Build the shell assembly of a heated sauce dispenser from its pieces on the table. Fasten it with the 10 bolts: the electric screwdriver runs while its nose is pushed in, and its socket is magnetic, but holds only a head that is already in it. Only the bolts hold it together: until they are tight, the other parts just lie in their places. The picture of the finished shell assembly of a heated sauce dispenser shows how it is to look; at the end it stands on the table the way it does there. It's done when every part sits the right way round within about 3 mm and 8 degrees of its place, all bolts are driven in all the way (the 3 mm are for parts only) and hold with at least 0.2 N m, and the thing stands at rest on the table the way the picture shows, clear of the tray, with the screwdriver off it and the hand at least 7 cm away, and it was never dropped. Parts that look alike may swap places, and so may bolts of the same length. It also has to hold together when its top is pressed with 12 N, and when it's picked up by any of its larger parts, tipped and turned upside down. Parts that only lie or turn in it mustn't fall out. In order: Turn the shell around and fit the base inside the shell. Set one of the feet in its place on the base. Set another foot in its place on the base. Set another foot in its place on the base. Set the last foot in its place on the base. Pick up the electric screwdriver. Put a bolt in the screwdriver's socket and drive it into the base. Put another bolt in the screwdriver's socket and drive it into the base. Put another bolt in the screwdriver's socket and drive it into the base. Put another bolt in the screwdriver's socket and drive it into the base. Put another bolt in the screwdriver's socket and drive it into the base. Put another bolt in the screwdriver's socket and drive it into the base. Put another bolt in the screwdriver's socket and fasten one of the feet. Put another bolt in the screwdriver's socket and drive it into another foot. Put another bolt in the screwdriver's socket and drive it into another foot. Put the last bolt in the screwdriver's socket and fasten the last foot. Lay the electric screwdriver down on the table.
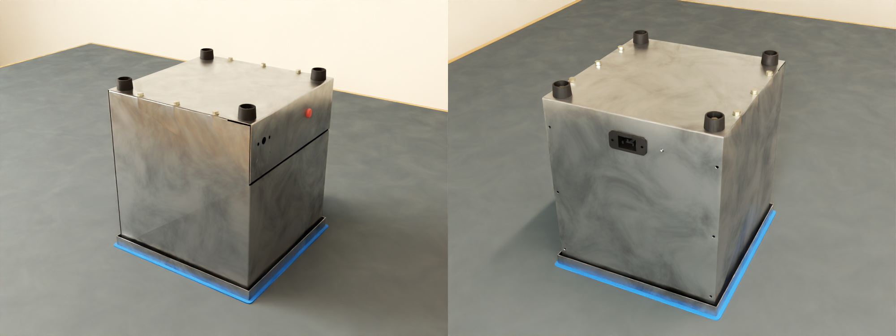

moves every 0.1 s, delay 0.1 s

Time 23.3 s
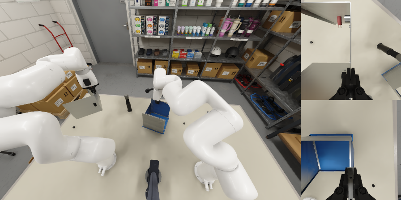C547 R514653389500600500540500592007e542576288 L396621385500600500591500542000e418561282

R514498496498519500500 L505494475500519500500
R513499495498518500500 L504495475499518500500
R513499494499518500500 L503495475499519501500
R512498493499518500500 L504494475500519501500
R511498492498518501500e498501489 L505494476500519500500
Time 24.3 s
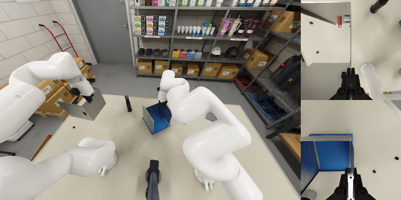C547 R527653383501600499590500544007e540576279 L400617360500600500597500475000e412570257

R508498488499518501500 L502496487500510500500
R507498487499518501500 L501497491500506500500
R505498487499518501500 L501498496500503501500
R506497488499518501500
R505498488499518501500
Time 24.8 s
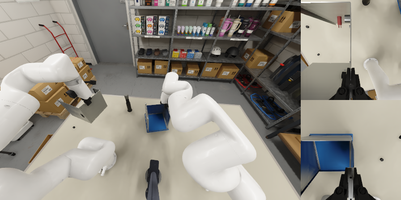C547 R531652377500600500599500511007e539578272 L401617355500600499593500462000e410574252

R503499487499518501500 L500499500
R502498487499518501500
R502498486499518501500
R501498487500517501500
R501499488500515501500
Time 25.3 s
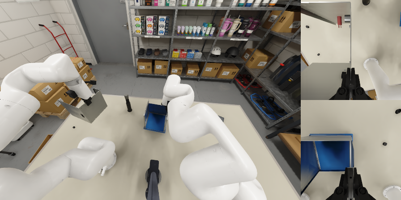C547 R532653370500600499597499477007e536581265 L401617355500600499593500462000e410574252

R499502491500513502500
R500505493499509502500
R500507496500505501500
R500508498
R500508500501501502500
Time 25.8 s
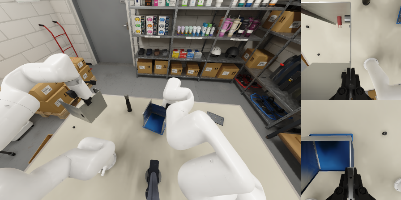C547 R533656366501600499592499460007e534584260 L401617355500600499593500462000e410574252

R500506501
R500503501
R499502500
R500501500501500502500
R500502500501500500521
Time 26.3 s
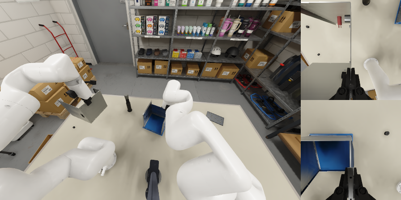C547 R533659366500600499591499459007e534585260 L401617355500600499593500462000e410574252

hold
hold
hold
hold
hold
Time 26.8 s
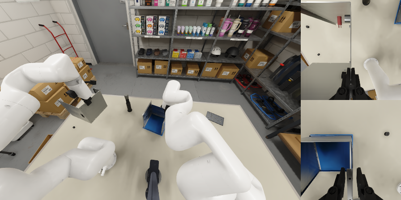C547 R533659366500600500591500459028e534585260 L401617355500600499593500462000e410574252

hold
hold
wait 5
R500497500
R500493500
R499486500
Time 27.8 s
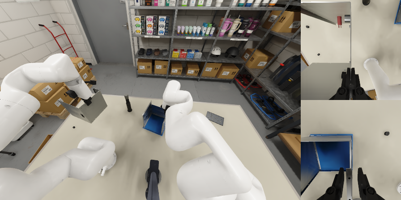C547 R533659366500600500591500459028e534585260 L401617355500600499593500462000e410574252

R499482500e501500499
R499476501
R500474500
R500474500
R500479500
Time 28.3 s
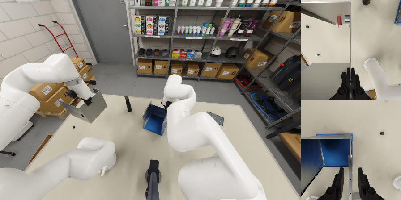C547 R532648366500600500591500460028e535584259 L401617355500600499593500462000e410574252

R500485501
R501490500
hold
R500498500
hold
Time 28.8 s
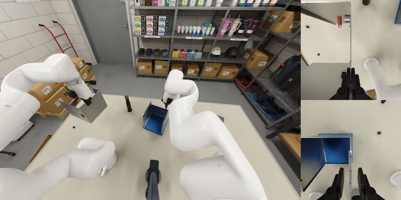C547 R532642366500600500591500460028e536583259 L401617355500600499593500462000e410574252

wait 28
R499499499500499500520 L501499500
R497498496500497500500 L504499501500501498500
R494496492500493500500 L509499502499501495500
R491495488500486500500 L514500503497500491500
R488495484500477500500 L520502504495500488500
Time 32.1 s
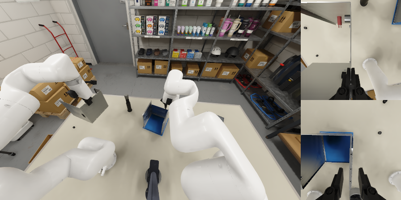C547 R531641364500600500593500464035e537583258 L403617355503600499592497462000e410574252

R487496482500468500500 L524503505493500486500
R486497481501462500500 L526502506493500484500
R486499480501459499500 L527502506492500483500
R486500480500458499500 L527502507493500483500
R487500480500457499500 L528503507492500483500
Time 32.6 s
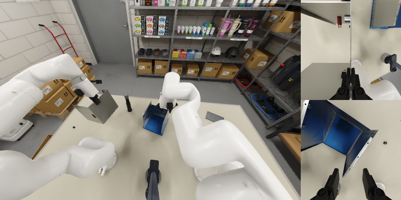C547 R525639355500600501598500520048e544580250 L415618358529595488588468464000e408569261

R488499480500457499500 L527502507492499483500
R488499480500457499500 L527502507492500483500
R490500480500458499500 L528503506493500482500
R489500479500458498500 L528503506492500482500
R488499479500458498500e510503486 L527502506492499483500
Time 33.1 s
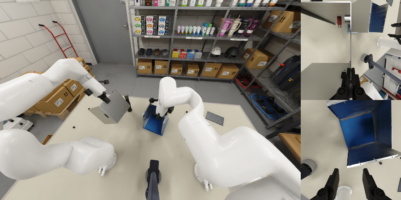C547 R519639345501600502555498583048e555576243 L430620361556579475573439470000e407565273

R490499478500457498500e502510483 L527502506492500482500
R491499478500457499500e498514481 L526502506492500482500
R491500479500458499500e497515482 L527503506492500482500
R491500479499458498500e497515483 L527503505492500482500
R491500478500457498500e495519482 L526503504492499482500
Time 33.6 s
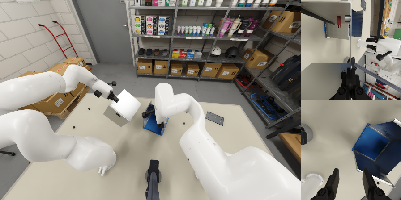C547 R513639334501600504482497598048e557581234 L444622365577554466550416480000e409561285

R491500478500457498500e495520482 L527504503491500482500
R492501477499459498500e498519483 L527503503492500483500
R494503477499462498500e500517484 L528504502492500482500
R495505479499469498500e501517485 L529505500492500483500
R496507484500478499500e499516488 L530507498493500485500
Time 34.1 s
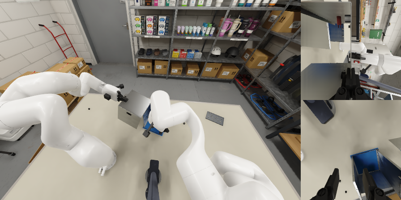C547 R509639322502600505420499560048e556591225 L458624367589523461521403492000e416560300

R496507488500486499500 L534509497494500488500
R498506493500494500500 L537511496496500491500
R499503497499498500500 L541514493497500494500
R500501499 L540514491
L536514490499500499500
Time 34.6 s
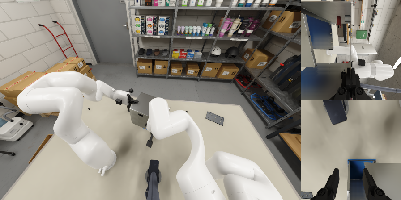C547 R508642316502600505408500540048e557595221 L478630365592502461502400501000e424561310

L529511492
L520508494
L512504496
hold
hold
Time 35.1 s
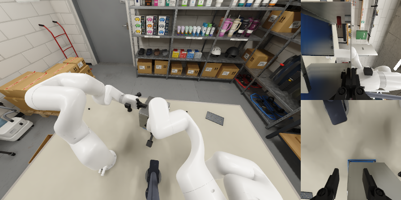C547 R508642316502600504409500540048e557595221 L489634362592502460502400501000e426561310

hold
hold
L500499499499500498500
hold
L500500500
hold
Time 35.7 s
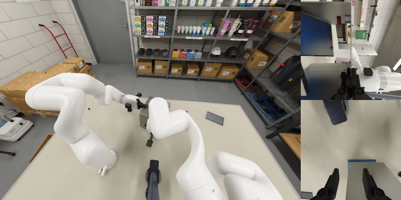C547 R508642316502600504409500540048e557595221 L490634361592501460502400501000e426561310

hold
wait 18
L500499500499500498500
L501500502
L503502504
L505503507
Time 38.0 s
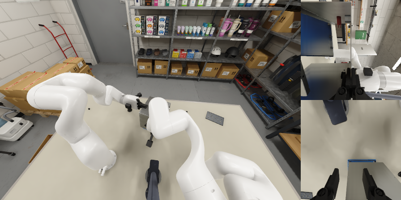C547 R508642316502600504409500540048e557595221 L490635362592500460501400502000e427562311

L506504508500499498500
L506504509
R499501502 L505505509499499498500
R496504505 L504503508
R492507511 L503501505
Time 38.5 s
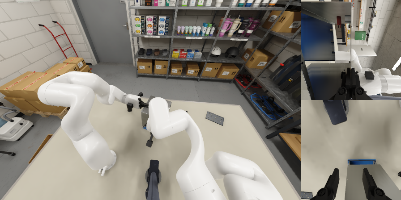C547 R508642316502600505409500540048e557595221 L493637366592499461499400502000e431563316

R487511517 L503499504
R483515523 L502500503
R481517526e477497520 L501500502
R483517527
R488517526
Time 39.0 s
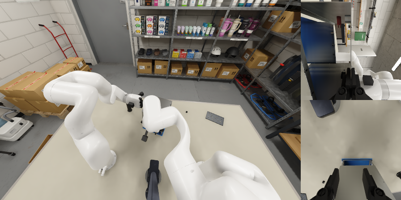C547 R501648326502600504409500541048e549592229 L494638368592499461499400502000e433564318

R495513522
R501510517
R503508512
R503506508
R502503505
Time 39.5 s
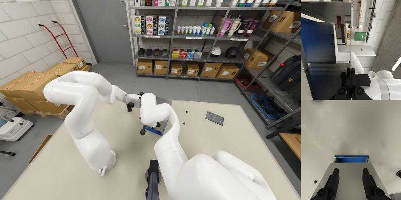C547 R498655336502600504409500540048e542591237 L494638368592499461499400502000e433564318

hold
hold
hold
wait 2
L501499501
hold
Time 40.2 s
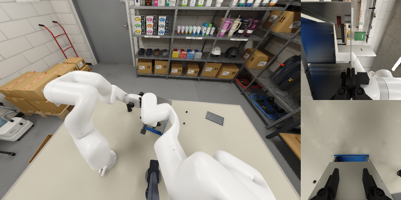C547 R499656337502600504409500540048e541591237 L494638368592499461499400502000e433564318

hold
hold
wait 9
L500499501
hold
L500499501
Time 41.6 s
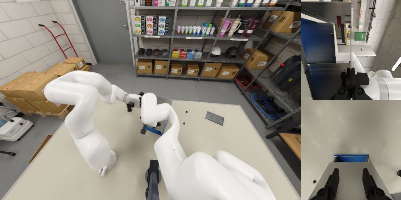C547 R499656337502600504409500540048e541591237 L494638369592499461499400502000e433564319

L500499501
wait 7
L501499500
hold
L501499500
hold
hold
hold
hold
hold
hold
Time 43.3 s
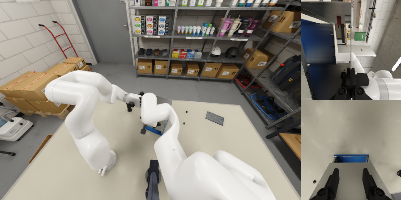C547 R499656337502600504409500540048e541591237 L494638369592499461499400502000e433565319

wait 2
L500501500
L500503501e506502503
L500506500
L500508500
L499506499
L499506500
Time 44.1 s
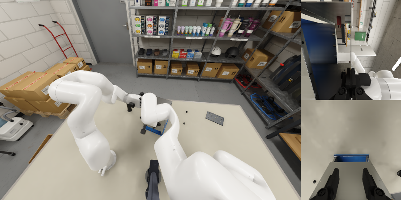C547 R499656337502600504409500540048e541591237 L494639369592498461499400502000e435565321

L500506499
L501507499
L501507499
L500499500500500499500
L500498500500500501500
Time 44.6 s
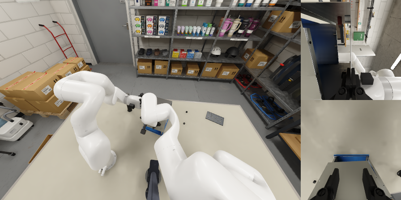C547 R499656337502600504409500540048e541591237 L494642369592496461496400502000e437567323

hold
hold
L500499501
hold
hold
L500499501499500502500
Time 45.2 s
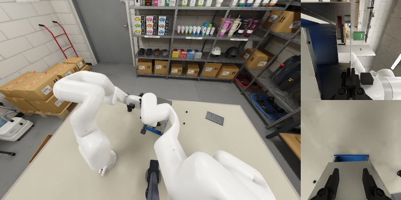C547 R499656337502600504409500540048e541591237 L494641369592496461496400501000e436567323

hold
L500498501
L500497501
L500496501
L500495501499500501500
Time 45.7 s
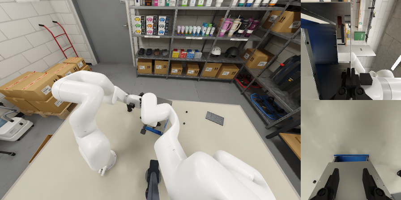C547 R499656337502600504409500540048e541591237 L494640369592497461498400502000e436566322

L500495501
L500496501
L501497501
hold
hold
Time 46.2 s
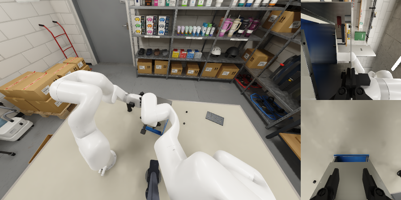C547 R499656337502600504409500540048e541591237 L494639370592498460500400503000e435566321

L500499500
L500499500500499499500
hold
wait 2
L500501500
L500503500
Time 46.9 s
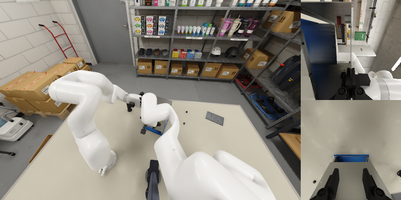C547 R499656337502600504409500540048e541591237 L494639370592499461500400503000e435565320

L500505500
L500507499500499499500
L500508499
L500508499500500500500
L500508499
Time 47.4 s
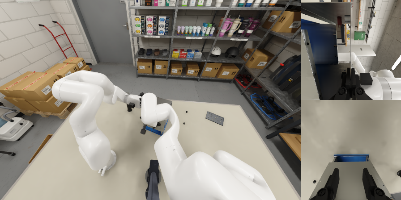C547 R499656337502600504409500540048e541591237 L494641370592497461497400502000e436566322

L500499500499500499500
L501497500500500501500
hold
hold
hold
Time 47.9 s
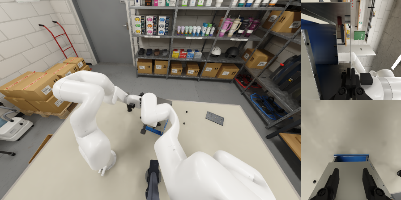C547 R499656337502600504409500540048e541591237 L494641369592497461497400501000e436566323

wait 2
L500500500499500501500
L500499501
hold
L500497501
L500496501500499501500
L500495501
L500496502
L500496502499500500500
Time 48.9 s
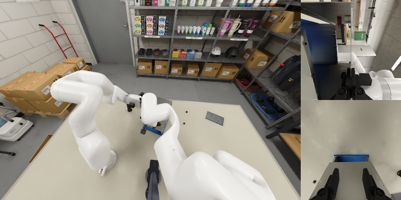C547 R499656337502600504409500540048e541591237 L494640370592498461498400502000e435566321

hold
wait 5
L500500500
L500502500
L500505500501500499500
L500507500
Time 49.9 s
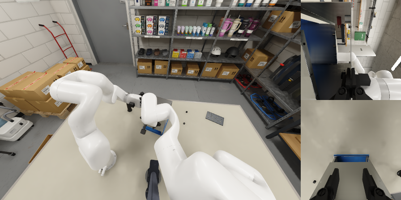C547 R499656337502600504409500540048e541591237 L494639370592498461499400503000e435566321

L501508500
L501507500501500500500
L500499500500500500500
hold
hold
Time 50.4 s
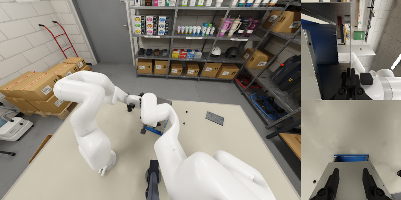C547 R499656337502600504409500540048e541591237 L494641370592496461497400502000e436567323

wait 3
L501500501500500500500
hold
L501499501
L501498501
L501496502
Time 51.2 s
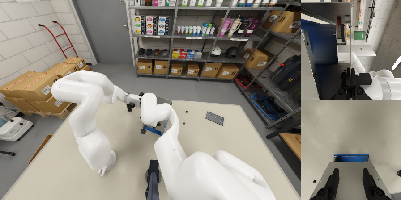C547 R499656337502600504409500540048e541591237 L494640370592498461498400502000e436566322

L501496502
L501496502
hold
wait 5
L500501502
L500503502
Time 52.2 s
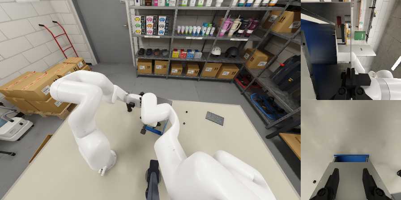C547 R499656337502600504409500540048e541591237 L494639370592498460499400502000e435566321

L500505502
L501507501502500499500
L501507501
L501498501500500500500
hold
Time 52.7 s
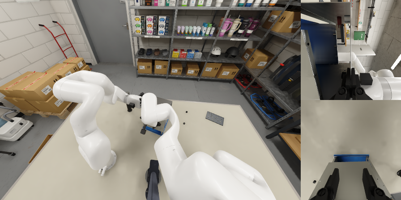C547 R499656337502600504409500540048e541591237 L494641370592496460497400502000e436567323

hold
hold
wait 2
L500500502501500500500
hold
L500499502
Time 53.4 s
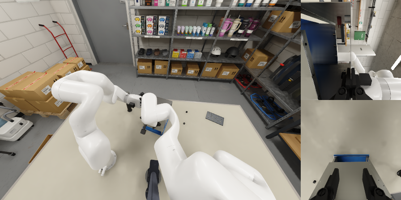C547 R499656337502600504409500540048e541591237 L494640370592498460498400502000e436566322

L501498503
L501497503
L501496503501499499500
L501496503
L500497503
hold
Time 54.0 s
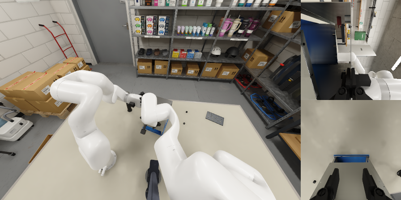C547 R499656337502600504409500540048e541591237 L495639370592498460499400502000e435566321

hold
hold
hold
L500500501
L500503501
L500505500501500499500
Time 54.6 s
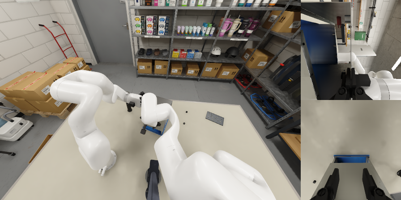C547 R499656337502600504409500540048e541591237 L495639370592498460499400502000e435566321

L500506500
L501507500501500499500
L501507500
L501508499502499500500
L501509499
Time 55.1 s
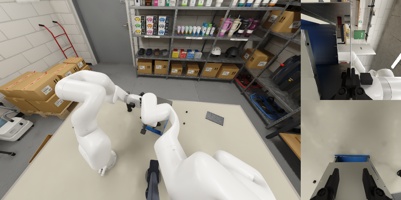C547 R499656337502600504409500540048e541591237 L494641370591497459497400501000e437567324

L500499500500500500500
L501496501500499501500
hold
hold
hold
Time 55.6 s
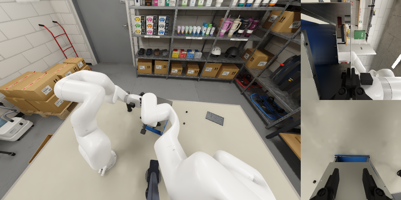C547 R499656337502600504409500540048e541591237 L494641370591497459497400501000e436567324

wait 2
L500500501501499500500
hold
L501498501
L501497502
L501495502
L500495502500499500500
L500495502
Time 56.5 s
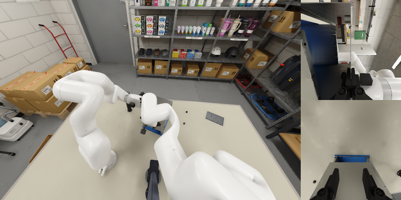C547 R499656337502600504409500540048e541591237 L495640370591498459498400501000e436566323

L500497502
hold
hold
hold
hold
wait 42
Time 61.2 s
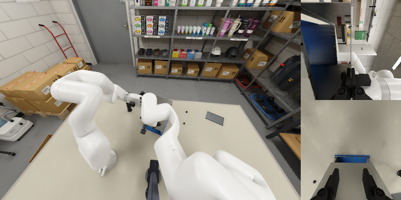C547 R499656337502600504409500540048e541591237 L495639371591499460499400501000e435566322

hold
hold
hold
hold
L500499501
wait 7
R500499501 L500498501
R499499502 L499497501501500498500
R499498503 L498496501
R499498503500501500500 L497495500501501498500
R499498504 L497496500502501498500
R498498504 L498496500
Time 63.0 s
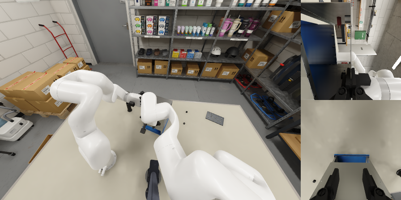C547 R498655338502600504409500541048e541590238 L494638371591499459499400501000e435566322

R498499503 L498496500501501498500
R499499502
hold
hold
hold
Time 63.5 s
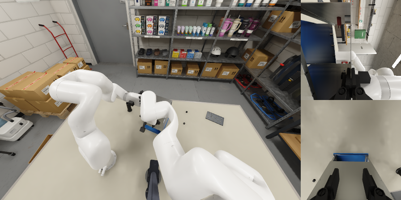C547 R498654340502600504409500541048e540590240 L493637371591498458498400500000e434566321

hold
hold
hold
hold
hold
L500499500501500499500
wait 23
L501499501
L501499501500500499500
L501499502
